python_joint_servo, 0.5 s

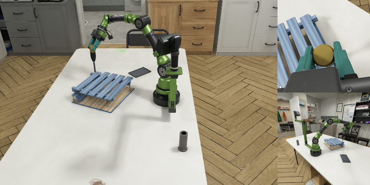R joints 39 32 2 70 16 96 -126, 490 -185 277, 45 55 -70, 77 -64 0, 36. Camera 27 1501 971, 8 -85 -52, -100 -8 -3
arm.servo_j([0.681, 0.554, 0.031, 1.219, 0.281, 1.676, -2.191])
arm.gripper.move(0.036)

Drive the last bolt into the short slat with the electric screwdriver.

arm.servo_j([0.679, 0.557, 0.030, 1.234, 0.286, 1.655, -2.194])
arm.gripper.move(0.000)
